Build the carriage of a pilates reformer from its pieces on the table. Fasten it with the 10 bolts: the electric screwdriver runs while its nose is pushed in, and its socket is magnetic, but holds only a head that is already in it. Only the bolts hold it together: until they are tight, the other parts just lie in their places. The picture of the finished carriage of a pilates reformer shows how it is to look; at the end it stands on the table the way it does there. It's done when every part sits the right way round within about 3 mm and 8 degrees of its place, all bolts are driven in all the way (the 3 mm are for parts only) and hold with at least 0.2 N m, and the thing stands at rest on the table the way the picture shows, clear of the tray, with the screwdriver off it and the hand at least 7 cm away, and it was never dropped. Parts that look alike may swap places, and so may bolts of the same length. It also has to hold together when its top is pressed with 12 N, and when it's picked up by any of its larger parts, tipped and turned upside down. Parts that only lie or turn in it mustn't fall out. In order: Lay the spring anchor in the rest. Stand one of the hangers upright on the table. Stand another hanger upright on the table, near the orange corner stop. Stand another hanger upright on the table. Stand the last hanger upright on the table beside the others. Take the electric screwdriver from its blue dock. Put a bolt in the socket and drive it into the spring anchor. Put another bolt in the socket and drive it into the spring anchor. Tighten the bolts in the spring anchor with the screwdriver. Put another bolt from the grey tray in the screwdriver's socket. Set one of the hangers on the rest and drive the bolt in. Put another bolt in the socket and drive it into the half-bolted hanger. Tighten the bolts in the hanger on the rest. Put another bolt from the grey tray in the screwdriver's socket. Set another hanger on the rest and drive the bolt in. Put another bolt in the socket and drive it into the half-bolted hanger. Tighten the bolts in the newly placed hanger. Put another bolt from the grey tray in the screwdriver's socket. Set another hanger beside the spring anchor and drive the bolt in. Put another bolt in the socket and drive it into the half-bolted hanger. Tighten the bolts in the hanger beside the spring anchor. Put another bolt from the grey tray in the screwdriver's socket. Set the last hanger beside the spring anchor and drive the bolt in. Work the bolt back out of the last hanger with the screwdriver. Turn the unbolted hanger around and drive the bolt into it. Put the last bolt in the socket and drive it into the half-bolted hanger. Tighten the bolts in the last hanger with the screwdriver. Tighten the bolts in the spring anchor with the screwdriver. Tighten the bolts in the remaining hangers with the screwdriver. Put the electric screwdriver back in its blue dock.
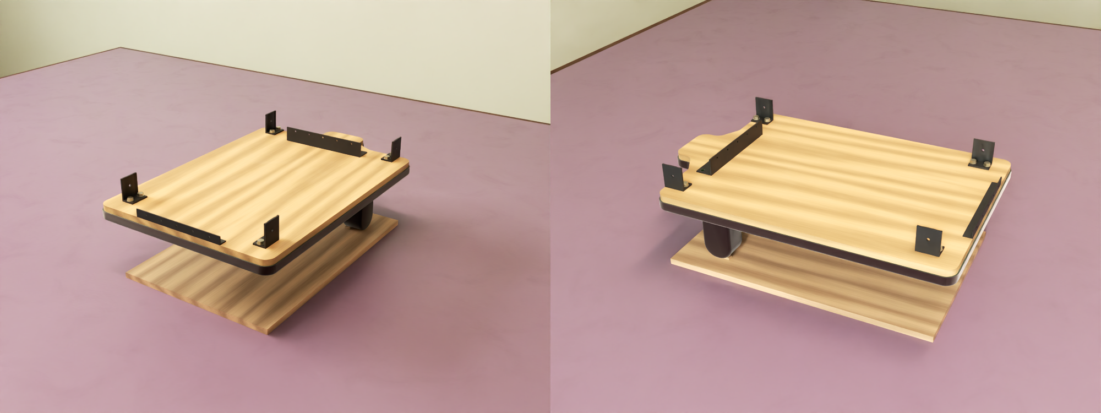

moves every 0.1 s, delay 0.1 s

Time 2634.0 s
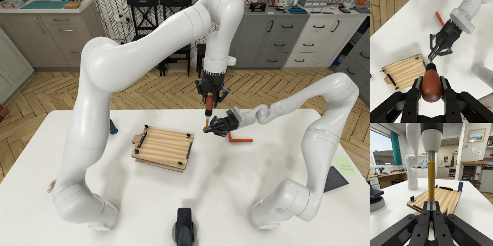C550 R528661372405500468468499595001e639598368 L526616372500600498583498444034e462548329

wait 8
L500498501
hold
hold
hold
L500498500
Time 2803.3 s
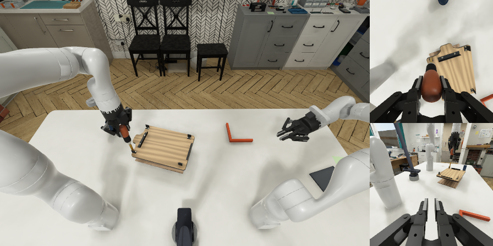C550 R610653358409524468466499594013e674591318 L437642354502600499557499582034e418528286

hold
hold
hold
hold
hold
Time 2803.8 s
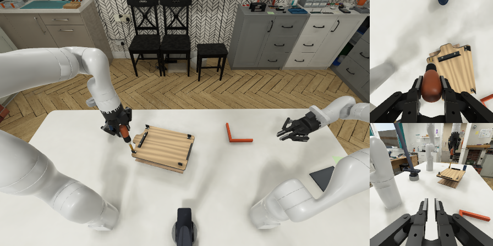C550 R610653358409524468466499594013e674591318 L437642354502600499557499582034e418528286

hold
hold
hold
hold
L500501500
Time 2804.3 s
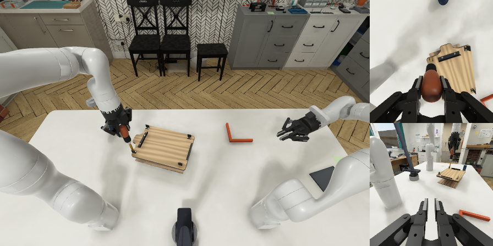C550 R610653358409524468466499594013e674591318 L437642354502600499557499582034e418528286

L501506499
L501507499
L500502499
L500497500
L500497500
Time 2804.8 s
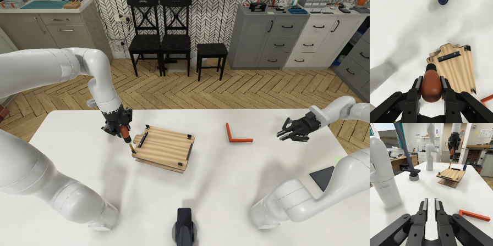C550 R610653358409524468466499594013e674591318 L437642354502600499557499582034e418528286

L500498500
hold
hold
hold
hold
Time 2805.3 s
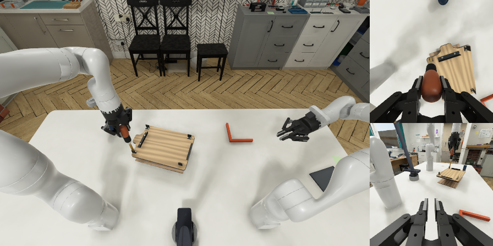C550 R610653358409524468466499594013e674591318 L437642354502600499557499582034e418528286

hold
hold
hold
hold
hold
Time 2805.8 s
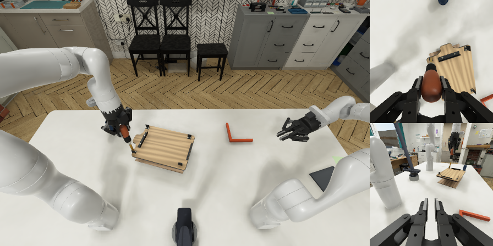C550 R610653358409524468466499594013e674591318 L437642354502600499557499582034e418528286

hold
hold
hold
hold
hold
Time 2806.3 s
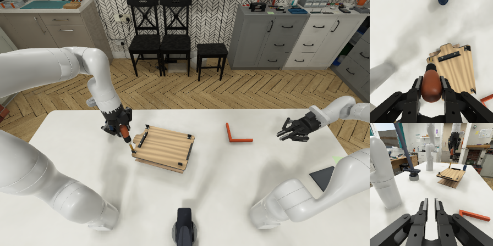C550 R610653358409524468466499594013e674591318 L437642354502600499557499582034e418528286

hold
hold
hold
hold
hold
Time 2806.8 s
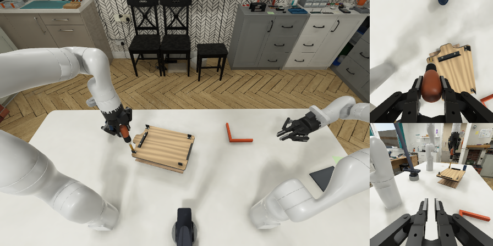C550 R610653358409524468466499594013e674591318 L437642354502600499557499582034e418528286

hold
hold
hold
hold
L500504500
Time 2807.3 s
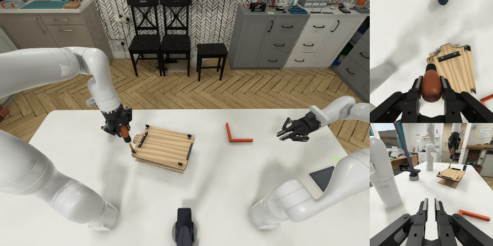C550 R610653358409524468466499594013e674591318 L437642354502600499557499582034e418528286

L500508500
L500505500
L499499500
L499497500
L499498500
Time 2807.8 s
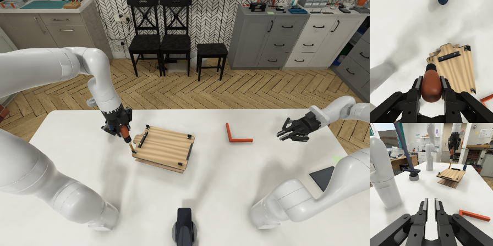C550 R610653358409524468466499594013e674591318 L437642354503600499557499582034e418528287

L500498500
hold
hold
hold
hold
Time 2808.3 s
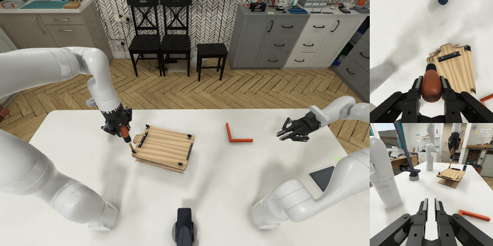C550 R610653358409524468466499594013e674591318 L437642354503600499557499582034e418528286

hold
hold
hold
hold
hold
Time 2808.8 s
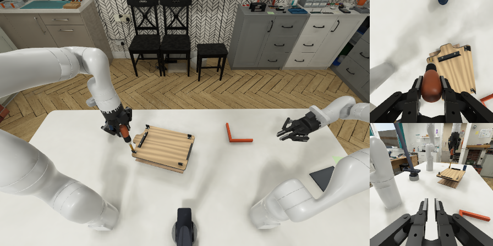C550 R610653358409524468466499594013e674591318 L437642354503600499557499582034e418528286

hold
hold
hold
hold
hold
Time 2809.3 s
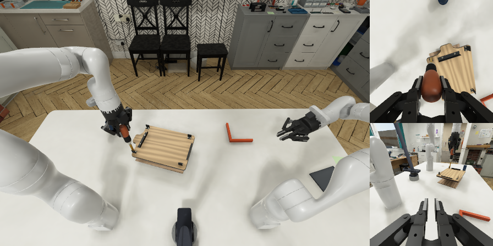C550 R610653358409524468466499594013e674591318 L437642354503600499557499582034e418528286

hold
hold
hold
hold
hold
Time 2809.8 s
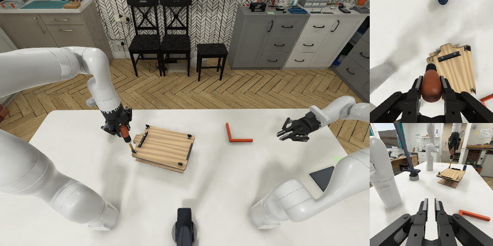C550 R610653358409524468466499594013e674591318 L437642354503600499557499582034e418528286

hold
hold
hold
L500500500
L500505500
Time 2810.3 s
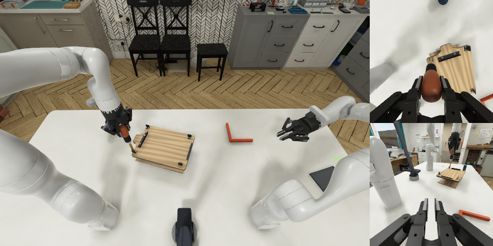C550 R610653358409524468466499594013e674591318 L437642354503600499557499582034e418528286

L501509500
L500504500
L500498500501500500500
L500497499
hold
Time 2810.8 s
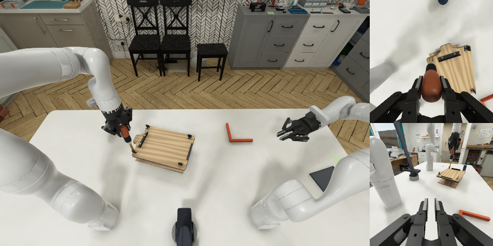C550 R610653358409524468466499594013e674591318 L437642354503600499556499583034e418528287

L500498500
hold
L500499501
hold
hold
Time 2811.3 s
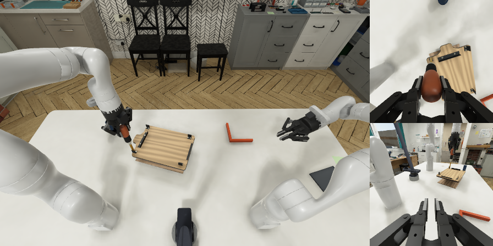C550 R610653358409524468466499594013e674591318 L437642354502600499557499582034e418528286

L500499500
hold
hold
hold
hold
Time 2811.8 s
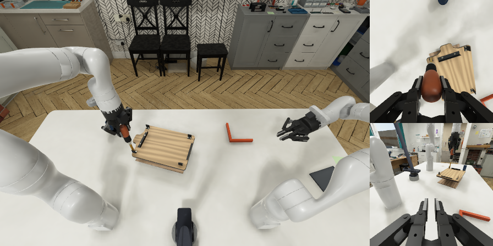C550 R610653358409524468466499594013e674591318 L437642354502600499556499583034e418528286

hold
hold
hold
hold
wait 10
L500501500
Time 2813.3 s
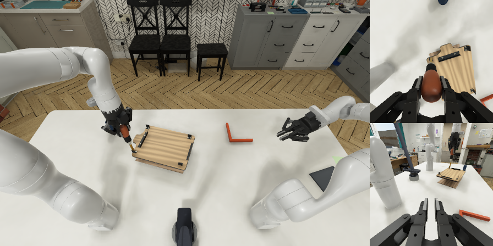C550 R610653358409524468466499594013e674591318 L437642354502600499556499583034e418528286

L501506500
L501509500
L501503500
L500497499
L500497499
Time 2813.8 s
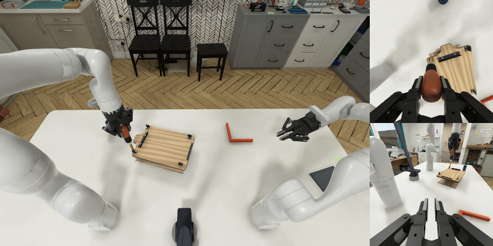C550 R610653358409524468466499594013e674591318 L438643355502600499556500583034e418528287

hold
hold
hold
L500499500
hold
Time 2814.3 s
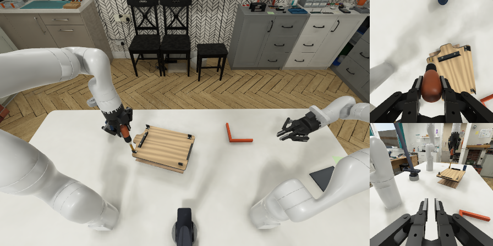C550 R610653358409524468466499594013e674591318 L438642354502600499556499583034e418528286

hold
hold
hold
hold
hold
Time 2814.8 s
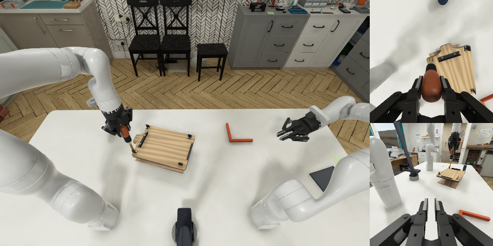C550 R610653358409524468466499594013e674591318 L438642354502600499556499583034e418528286

hold
hold
hold
hold
hold
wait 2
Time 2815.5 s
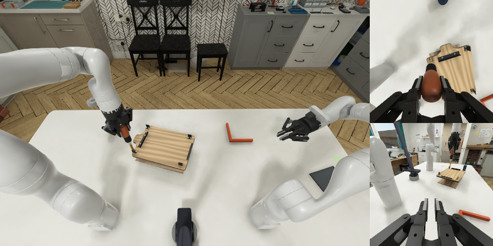C550 R610653358409524468466499594013e674591318 L438642354502600499556499583034e418528286

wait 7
L501503500
L501508500
hold
L500500500
L500497500
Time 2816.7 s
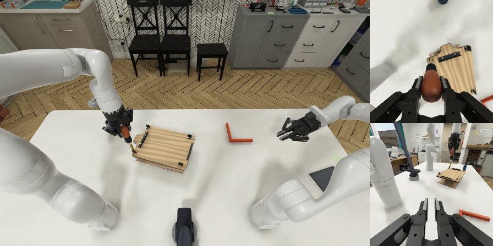C550 R610653358409524468466499594013e674591318 L438643354502600499556500583034e418528287

L500498500
hold
L500499500
hold
L500499500
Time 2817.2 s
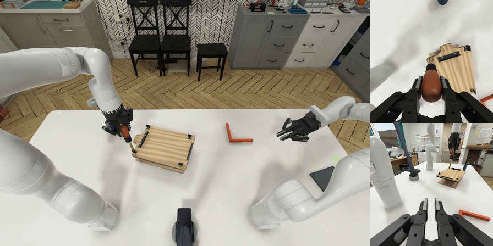C550 R610653358409524468466499594013e674591318 L438642354502600499556499583034e418528286

hold
hold
hold
hold
hold
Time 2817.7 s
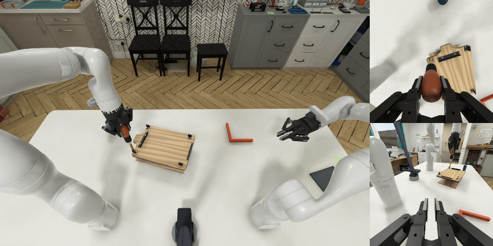C550 R610653358409524468466499594013e674591318 L438642354502600499556499583034e418528286

hold
hold
hold
hold
hold
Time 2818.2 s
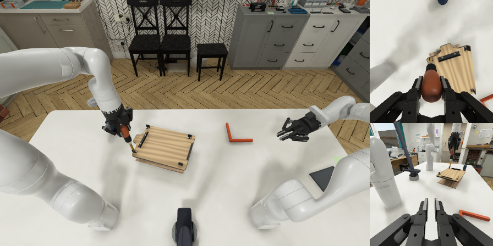C550 R610653358409524468466499594013e674591318 L438642354502600499556499583034e418528286

hold
hold
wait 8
L500501500
L500506501
L500509501
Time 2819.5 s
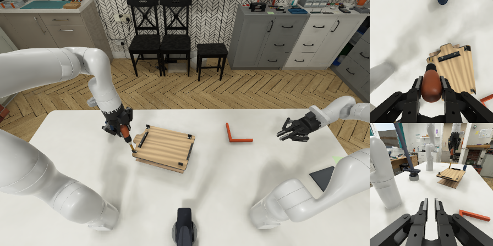C550 R610653358409524468466499594013e674591318 L438642354502600499557499582034e418528286

L500504501
L500497500
L500497500
L500499500
hold
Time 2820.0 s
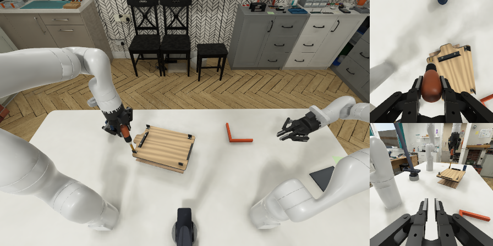C550 R610653358409524468466499594013e674591318 L438642355502600499556499583034e418528287

hold
hold
hold
hold
hold
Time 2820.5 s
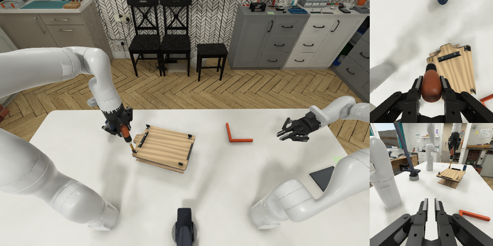C550 R610653358409524468466499594013e674591318 L438642355502600499556499583034e418528287

hold
hold
hold
hold
hold
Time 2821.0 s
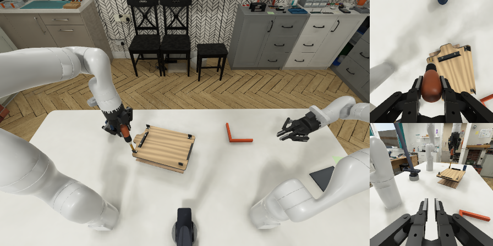C550 R610653358409524468466499594013e674591318 L438642355502600499556500583034e418528287

hold
hold
hold
hold
hold
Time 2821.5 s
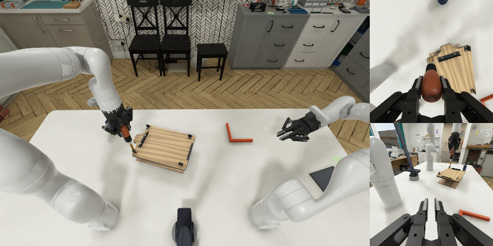C550 R610653358409524468466499594013e674591318 L438642355502600499556499583034e418528287

hold
hold
hold
hold
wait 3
L500501500
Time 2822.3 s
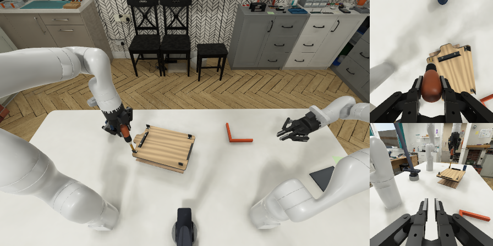C550 R610653358409524468466499594013e674591318 L438642355502600499556499583034e418528287

L500506501
L500509501
L500503500
L499497500
L499497500
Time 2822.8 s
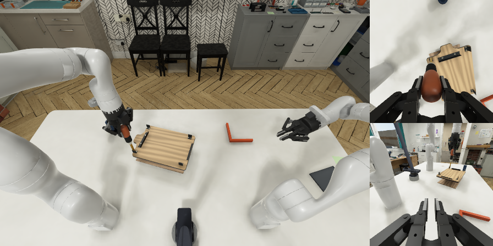C550 R610653358409524468466499594013e674591318 L438643355503600499556499583034e418528288

L500498500
hold
hold
hold
hold
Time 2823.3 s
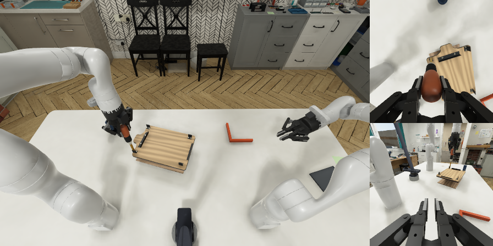C550 R610653358409524468466499594013e674591318 L438642355503600499556499583034e418528287

hold
hold
hold
hold
hold
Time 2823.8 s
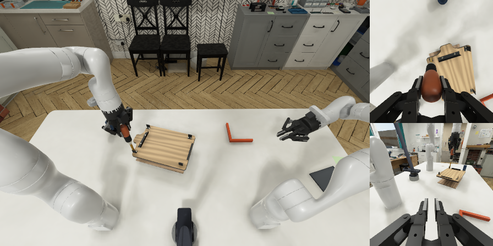C550 R610653358409524468466499594013e674591318 L438642355503600499556499583034e418528287

hold
hold
hold
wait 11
L500503501
L501509501
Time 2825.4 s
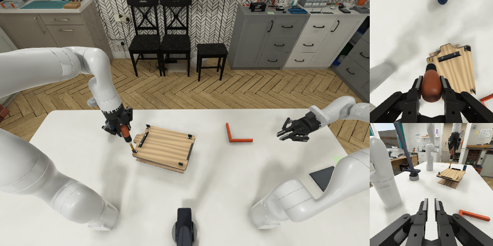C550 R610653358409524468466499594013e674591318 L438642355503600499556499583034e418528287

L501507500
L501499500
L500497499
L500498500
L500498500
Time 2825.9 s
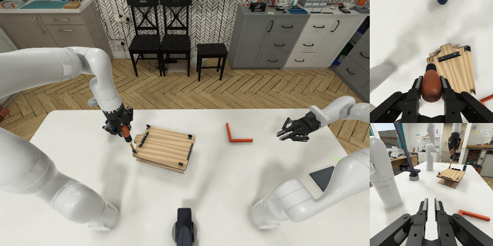C550 R610653358409524468466499594013e674591318 L438642355502600499556500583034e418528287

hold
hold
hold
hold
hold
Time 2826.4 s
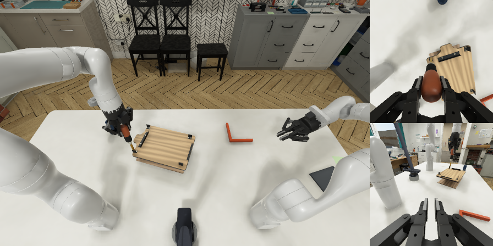C550 R610653358409524468466499594013e674591318 L438642355502600499556499583034e418528287

hold
hold
hold
hold
hold
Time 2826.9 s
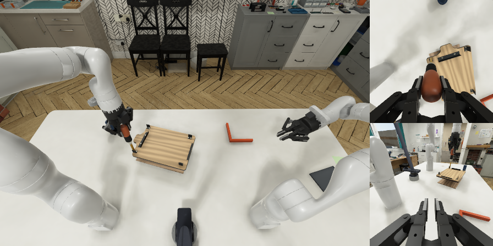C550 R610653358409524468466499594013e674591318 L438642355502600499556500583034e418528287

hold
hold
hold
hold
hold
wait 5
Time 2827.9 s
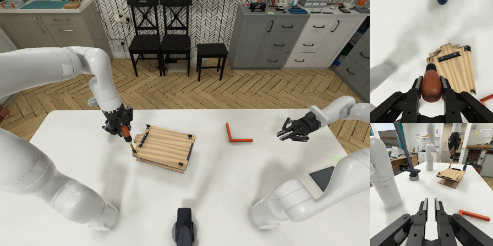C550 R610653358409524468466499594013e674591318 L438642355502600499556500583034e418528287

hold
hold
hold
L500502500
L500507500
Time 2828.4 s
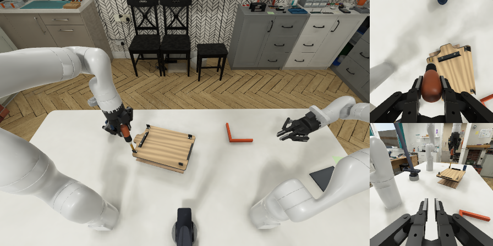C550 R610653358409524468466499594013e674591318 L438642355502600499556500583034e418528287

hold
L500500500
L500497500
L500498499
hold
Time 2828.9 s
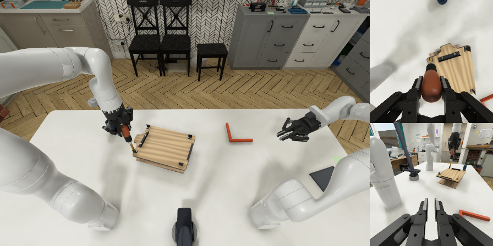C550 R610653358409524468466499594013e674591318 L438642355502600499556499583034e418528287

L500499500
hold
hold
hold
hold
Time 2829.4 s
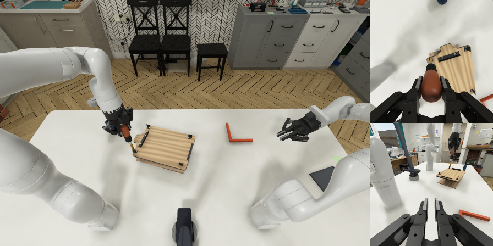C550 R610653358409524468466499594013e674591318 L438642355502600499557499583034e418528287

hold
hold
hold
hold
hold
